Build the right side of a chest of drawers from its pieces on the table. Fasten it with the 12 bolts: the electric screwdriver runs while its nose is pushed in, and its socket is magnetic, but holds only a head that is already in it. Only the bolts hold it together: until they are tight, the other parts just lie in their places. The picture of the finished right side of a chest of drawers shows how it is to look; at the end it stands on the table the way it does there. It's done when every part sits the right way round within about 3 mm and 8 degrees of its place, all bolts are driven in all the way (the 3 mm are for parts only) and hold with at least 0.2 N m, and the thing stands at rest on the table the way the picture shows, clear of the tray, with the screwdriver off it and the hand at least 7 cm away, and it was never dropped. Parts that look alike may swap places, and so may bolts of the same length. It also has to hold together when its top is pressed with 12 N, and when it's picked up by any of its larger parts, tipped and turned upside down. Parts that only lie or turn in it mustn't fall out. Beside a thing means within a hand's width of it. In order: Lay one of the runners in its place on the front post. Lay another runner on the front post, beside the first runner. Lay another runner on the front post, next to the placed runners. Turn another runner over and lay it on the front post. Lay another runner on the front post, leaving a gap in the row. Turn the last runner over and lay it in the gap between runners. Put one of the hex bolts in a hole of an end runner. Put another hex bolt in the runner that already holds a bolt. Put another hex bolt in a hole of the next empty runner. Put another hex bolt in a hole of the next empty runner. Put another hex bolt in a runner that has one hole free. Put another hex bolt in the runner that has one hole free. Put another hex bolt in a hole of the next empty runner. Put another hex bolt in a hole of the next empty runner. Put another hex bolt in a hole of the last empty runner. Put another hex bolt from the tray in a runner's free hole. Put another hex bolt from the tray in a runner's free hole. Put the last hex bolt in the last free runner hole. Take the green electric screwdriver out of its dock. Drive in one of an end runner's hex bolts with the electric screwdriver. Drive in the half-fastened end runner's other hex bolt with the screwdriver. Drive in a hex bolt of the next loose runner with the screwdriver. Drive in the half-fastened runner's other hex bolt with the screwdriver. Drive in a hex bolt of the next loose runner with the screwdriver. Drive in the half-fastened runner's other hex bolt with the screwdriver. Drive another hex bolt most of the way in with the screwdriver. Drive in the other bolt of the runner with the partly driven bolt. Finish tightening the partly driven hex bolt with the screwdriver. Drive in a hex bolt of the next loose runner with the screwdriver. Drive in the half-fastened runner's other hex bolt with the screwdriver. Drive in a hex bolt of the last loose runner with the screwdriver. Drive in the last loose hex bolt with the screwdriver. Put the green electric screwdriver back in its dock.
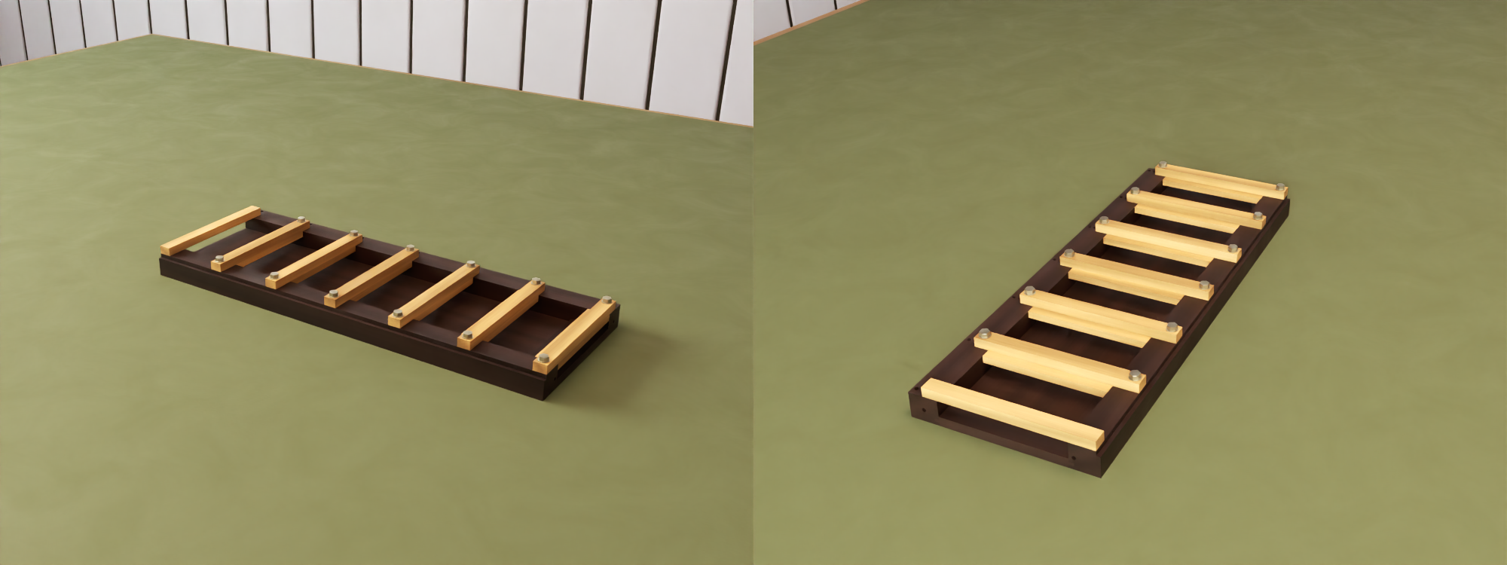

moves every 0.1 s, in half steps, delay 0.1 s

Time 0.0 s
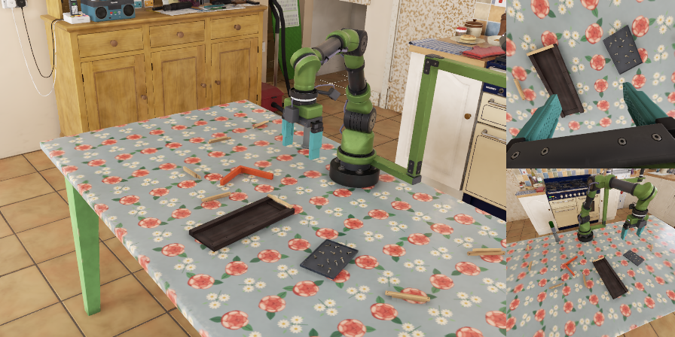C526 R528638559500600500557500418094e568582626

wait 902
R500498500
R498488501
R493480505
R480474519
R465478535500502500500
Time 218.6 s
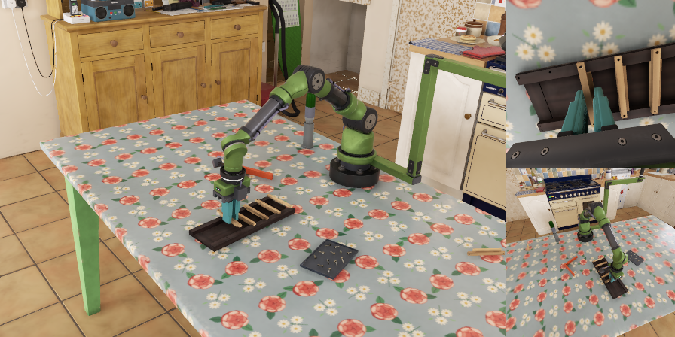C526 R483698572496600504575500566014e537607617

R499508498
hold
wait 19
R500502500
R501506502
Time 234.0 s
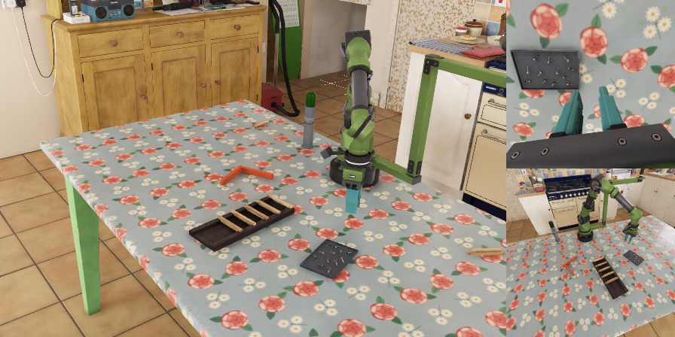C526 R568678555501600499540500592027e573583623

R611502479500484500500
R612502476500484500500
R612506476500484500500
R612510476500484500500
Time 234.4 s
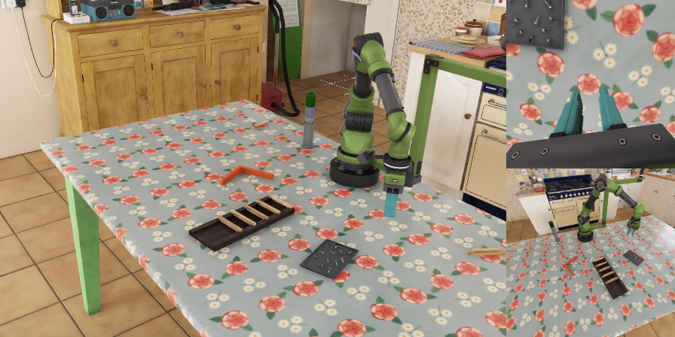C526 R592678550500600500528500596027e579585618

R610512477500484500500
R610512477500484500500
R608514478500484500500e529536455
R604518478500484500500e519546448
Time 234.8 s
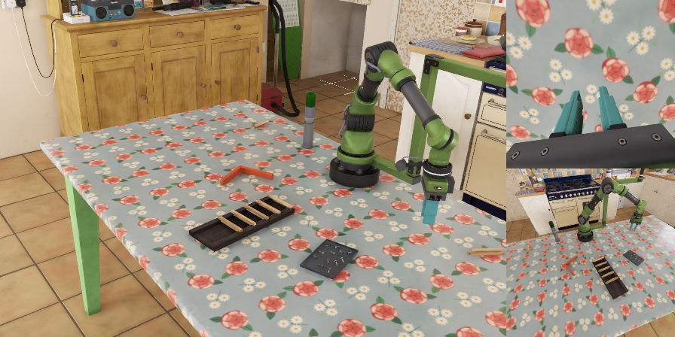C526 R616681545500600500516500599027e587590609

R602524478499484498500e518556445
R604530479499484498500e526564443
R600538479500484500500e533574445
R591544479500486500500e537578449
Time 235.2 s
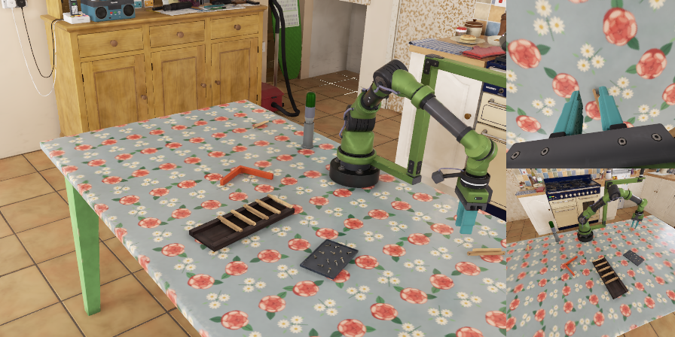C526 R638686541500600500504500600027e593602598

R569546484497490499500e528572460
R547542489497494499500e518558471
R525534493
R513524499500498500500e502524490
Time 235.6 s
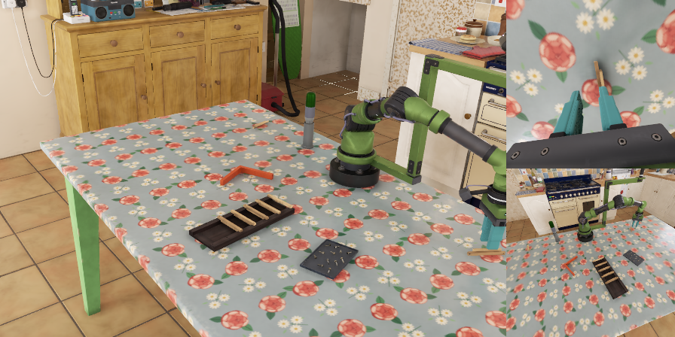C526 R654695538500600500496500600027e599617589

R504514500
R500508500
R500504500
hold
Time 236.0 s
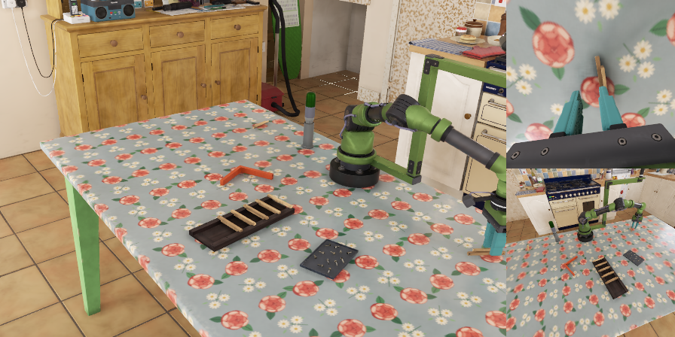C526 R656699538500600500495500600027e600621587

hold
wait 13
R500504500e493508494
R500510500
R501514502
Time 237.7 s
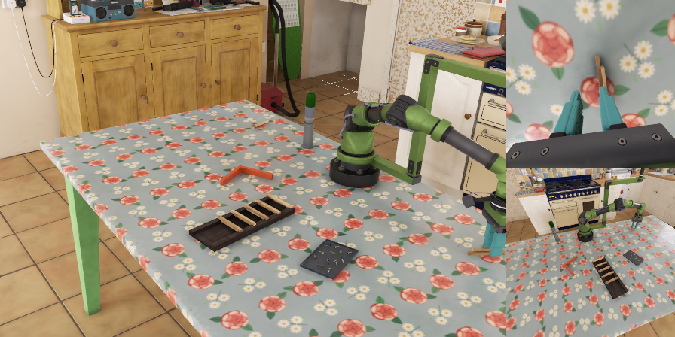C526 R656699538500600500495500600027e599621587

R502512504e491512495
R499508507
R498504510
R498504512
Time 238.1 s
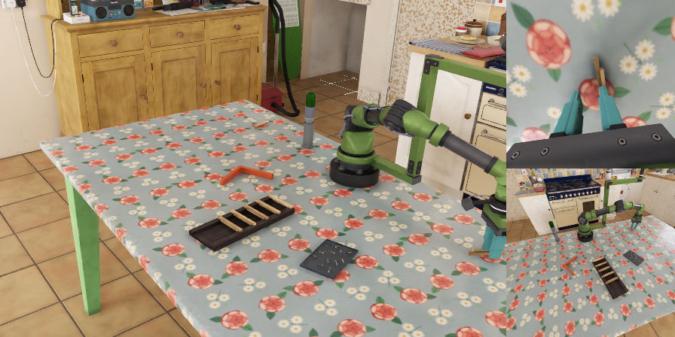C526 R656701538500600500495500600027e598623586

R499506513
R500506515
R499504513
R499500507
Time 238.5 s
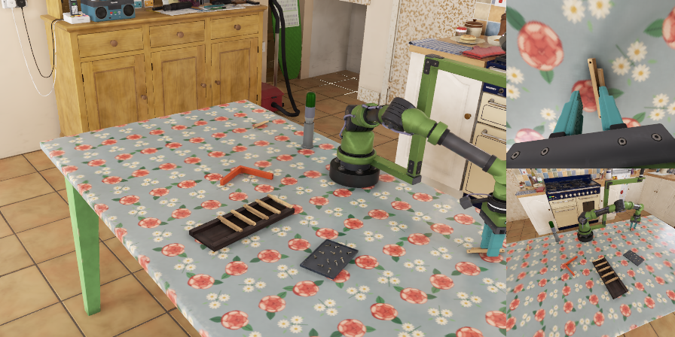C526 R656702541500600500495500600027e597622586

R500496500
R500496504
R499498513
R499500518
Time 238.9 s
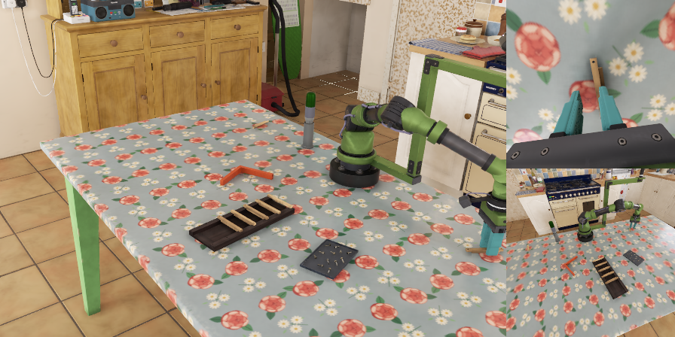C526 R656701542500600500495500600027e596621586

R500500520
R500500515
hold
hold
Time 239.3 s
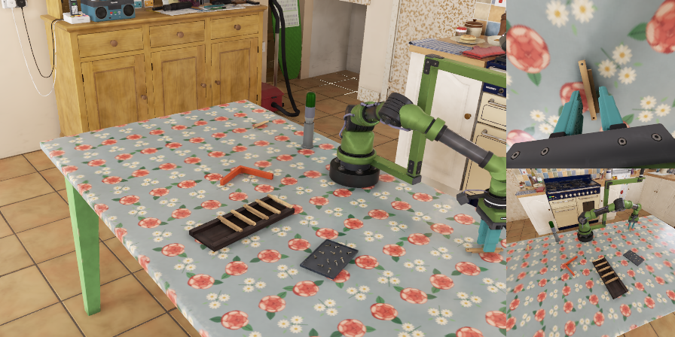C526 R655701546500600500495500600027e594619587

hold
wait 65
R500506500
R499514498
R499518498
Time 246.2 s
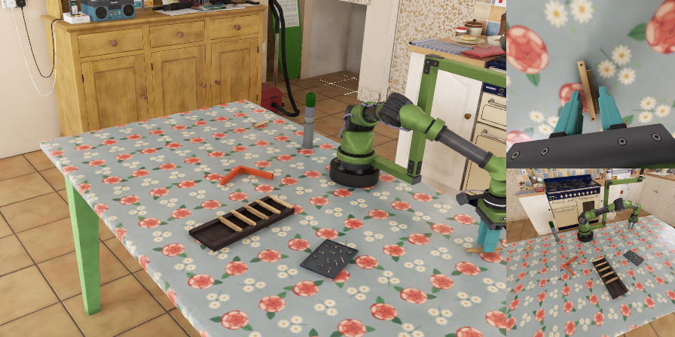C526 R655702546500600500495500600027e594619587

R501514497
R502508499
hold
hold
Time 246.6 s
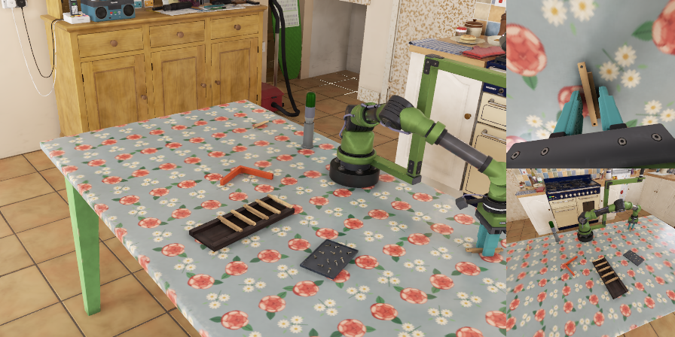C526 R655705546500600500495500600027e595621586

R500500500500500500483
hold
hold
hold
hold
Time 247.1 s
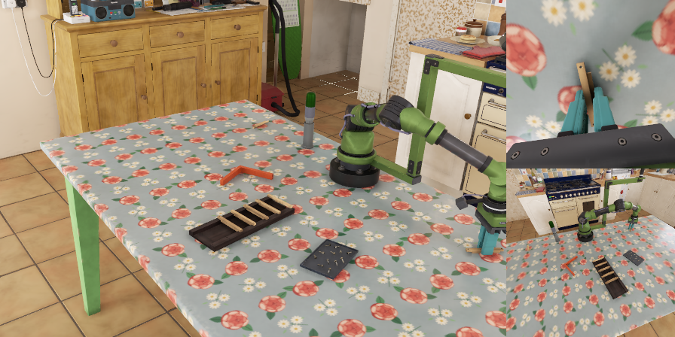C526 R655705546500600500495500600014e595621586

hold
R500500500500500500495
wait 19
R498490501
R494478502
R479464502500504500500
R460454502500506500500
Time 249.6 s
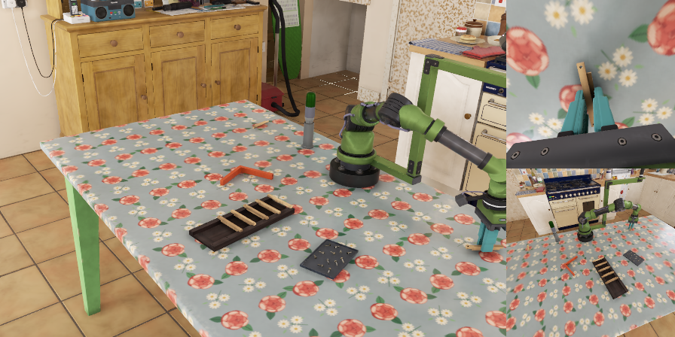C526 R654702546500600500496500600014e594619587

R433450505498508501500e440458521
R412450507498512501500
R399458504498514501500
R395464503499514503500
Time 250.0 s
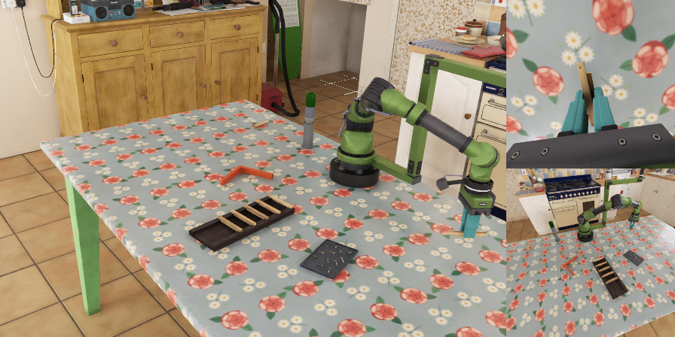C526 R639691547500600498503502600014e582610591

R391470505499514503500
R389474506498514501500
R389478506498514501500e435472547
R388482508499516503500
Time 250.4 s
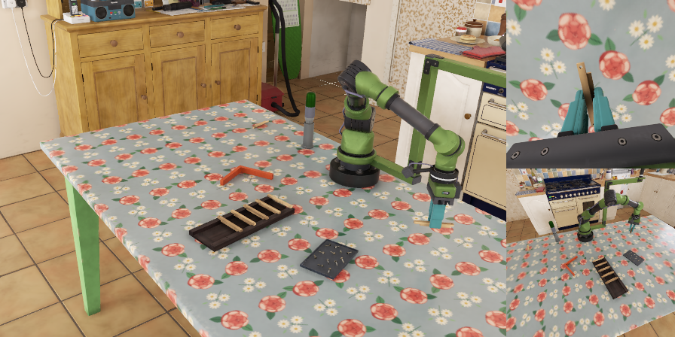C526 R615685548499600496514504599014e568601601

R388484508499516503500
R389486506496514502500
R389490504496514502500e453488548
R389492504496516502500
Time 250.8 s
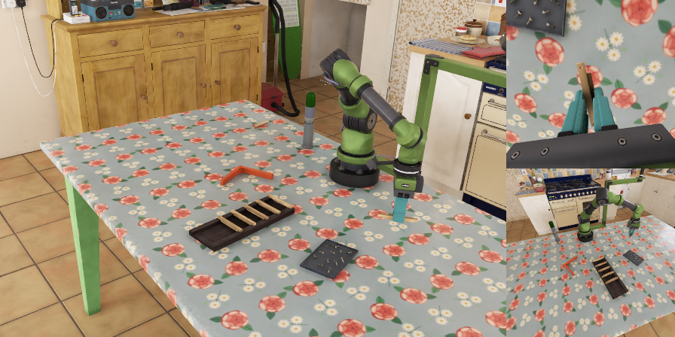C526 R591682549497600494525506597014e556596612

R389492504498516501500
R389490506498514501500
R389490504496514502500
R387492505496516502500
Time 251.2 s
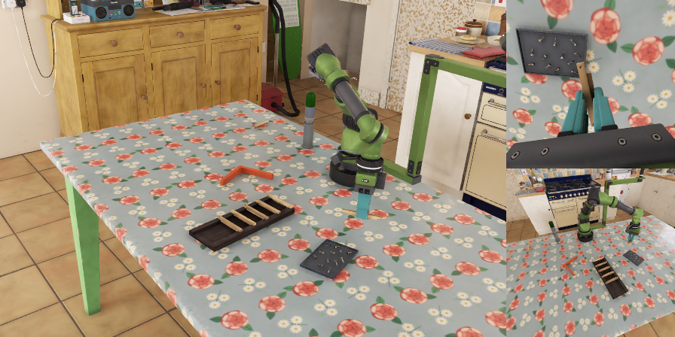C526 R567680550496600493535508593014e548594621

R385498506498516501500e465510530
R385502506498514501500
R386504507496514502500
R387506509496516502500
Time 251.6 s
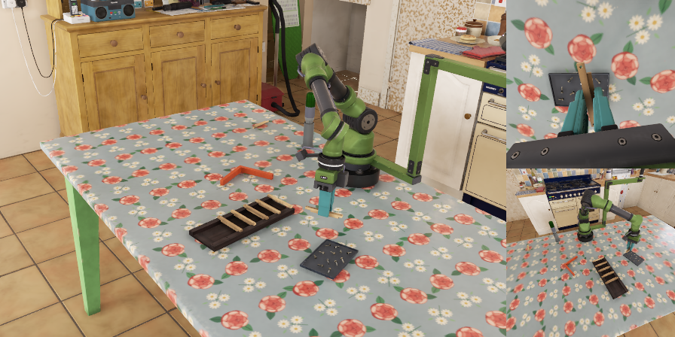C526 R542679550495599491546510588014e540596628

R388506508496516502500
R388506507496514500500
R386508507496514500500e465532509
R386512507496516502500
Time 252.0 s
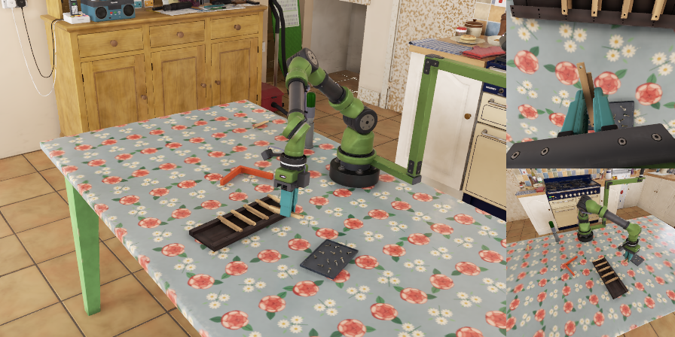C526 R518681552494599489555513582014e534600631

R387514505496516502500
R389516504496514500500
R389520506496514500500
R390522508496514502500
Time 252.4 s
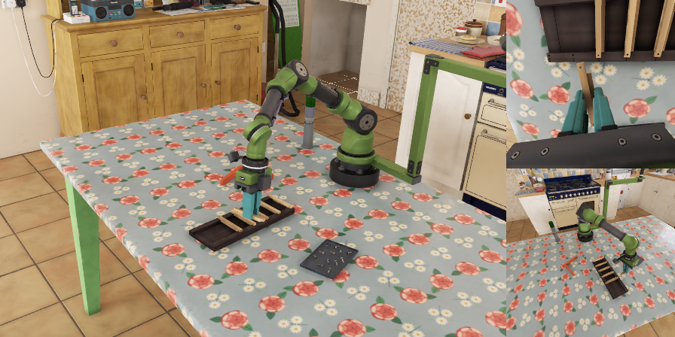C526 R497683552494599487563514576014e527609631

R394530506496514502500
R398538505496514502500
R416544503496512502500
R444544500498508501500
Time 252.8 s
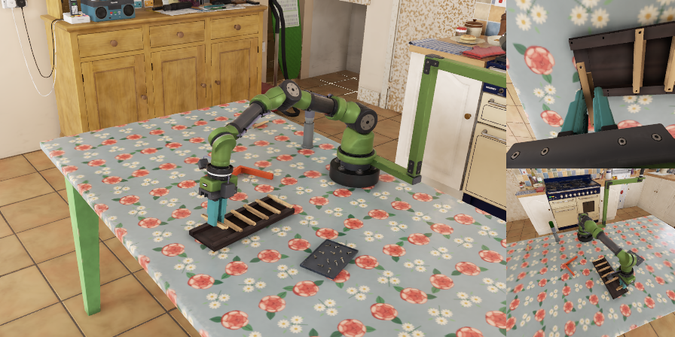C526 R471691554492599485572516568014e522622625

R467536499498504501500
R485528500
R493518499
R497512499
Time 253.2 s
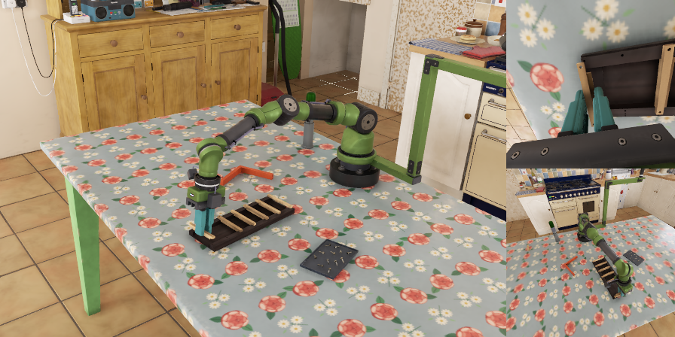C526 R465698554491598484574517566014e521632621

hold
hold
hold
hold
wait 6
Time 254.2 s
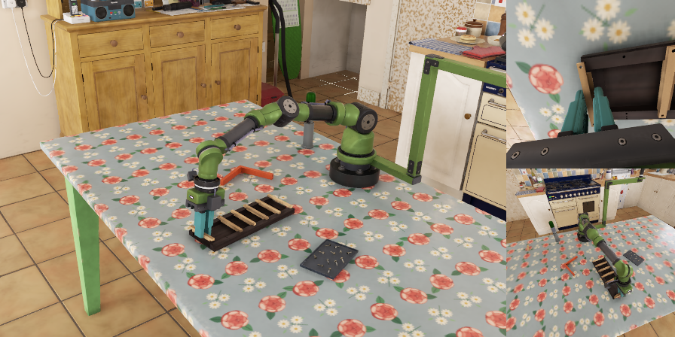C526 R464699554491598484574517566014e521633620

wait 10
R501502502
R503506501
R503510501498502501500
R501510502
R497506503500500500500
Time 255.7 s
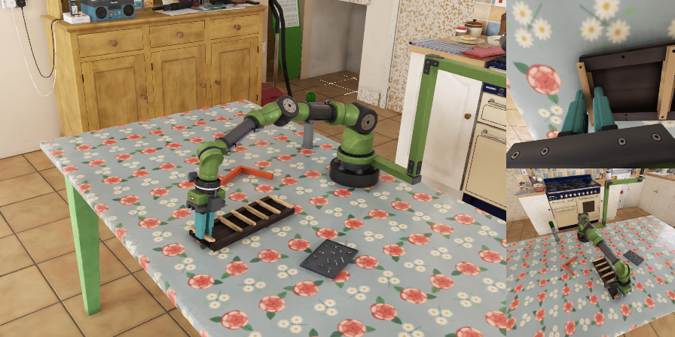C526 R465700554491598484574517565014e521633621

R497504503503500501500
R499504503503500503500
R499504503503500503500
R499504503503500503500
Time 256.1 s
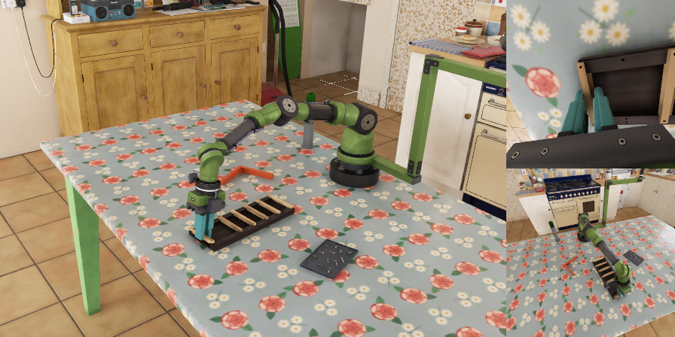C526 R464701554490598485574518565014e520633621

R498506501504500505500
R498506501504500505500
hold
hold
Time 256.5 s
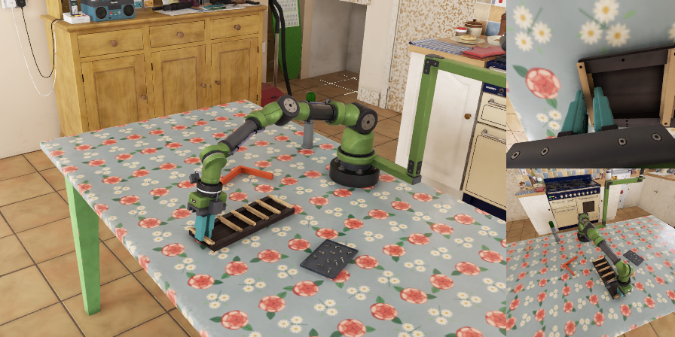C526 R464702554487598488573518566014e521633620

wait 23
R498504501502500499515
R498504501502500499513
hold
hold
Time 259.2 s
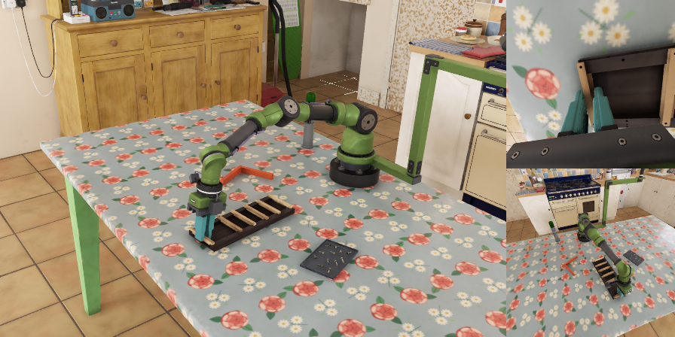C526 R464702554487599489573517566014e521633620

hold
hold
hold
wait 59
R501494502
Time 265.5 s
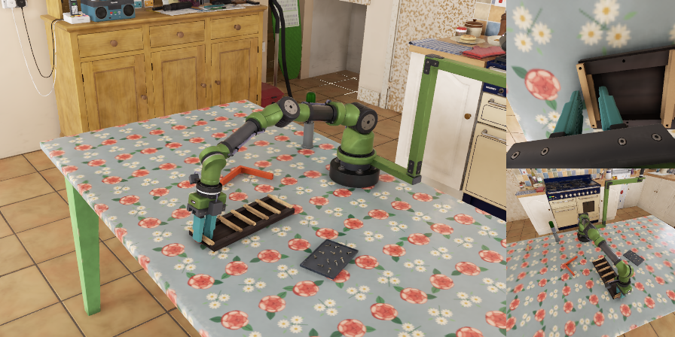C526 R464702555487599489573517566027e521633620

R502484506500502500500e495490513
R504470516497510499500
R507458532497520497500
R511454552496530495500
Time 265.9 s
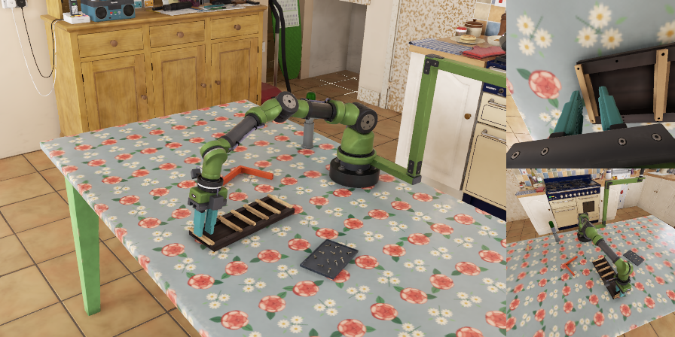C526 R465698557487598488576518562027e520631623

R515458570495540493500
R515464581497548493500
R516470584497550493500
R519474585494550492500
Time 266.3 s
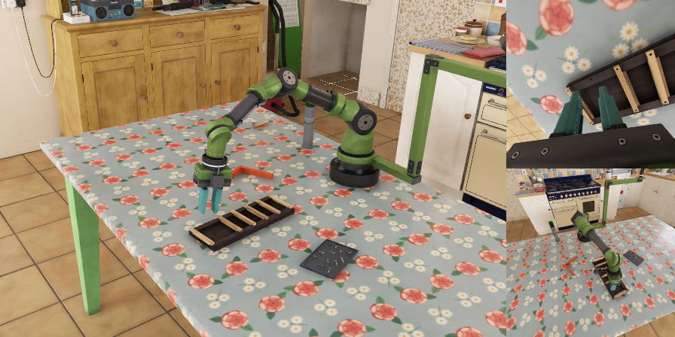C526 R467690570487599489590516539027e520616637

R519478585494552492500
R522482586496552491500
R522484586497552493500e528458560
R522484586497552493500
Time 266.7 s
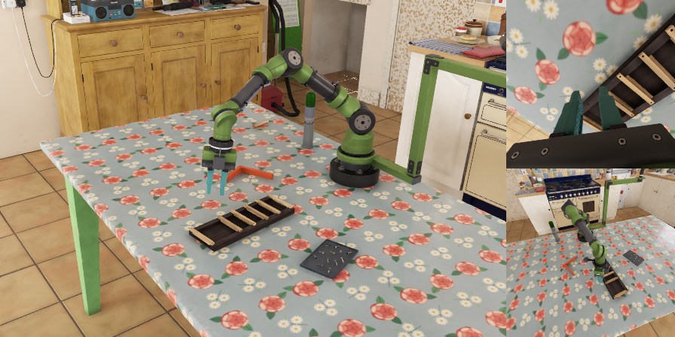C526 R472685591489599490599511497027e525604651

R520486587497552493500
R520488587497552493500
R522488586497552493500
R521488585497550493500
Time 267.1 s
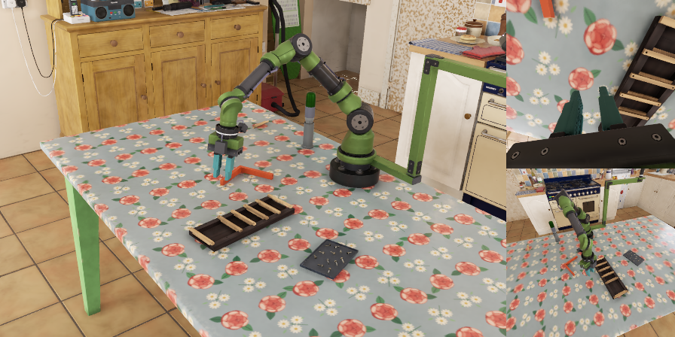C526 R476682610490599491591506459027e533595663

R519490585497550493500
R515494587497552493500e547466508
R514496588498552494500e550464490
R515494587498552494500e548466484
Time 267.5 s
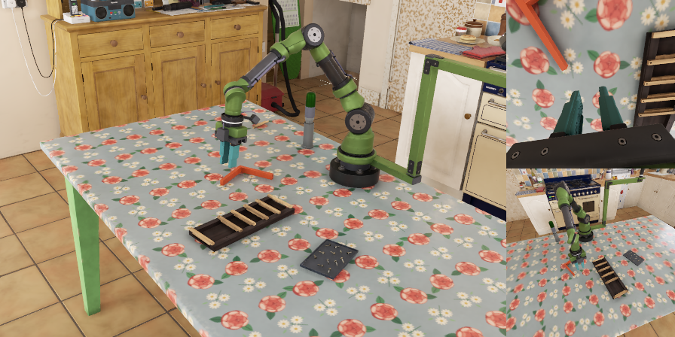C526 R480680629492599492569500427027e543588669

R518494588498552494500e543472484
R517494586498552494500e536478487
R518496584498552494500e529484492
R519498585498552494500
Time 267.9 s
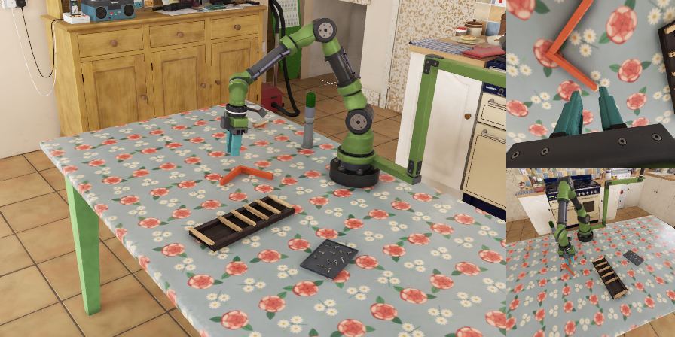C526 R483679647492599493535496406027e552582666

R520498587498552494500e519490498
R521500589498552494500
R520502587498550496500e510496498
R521502589500552496500
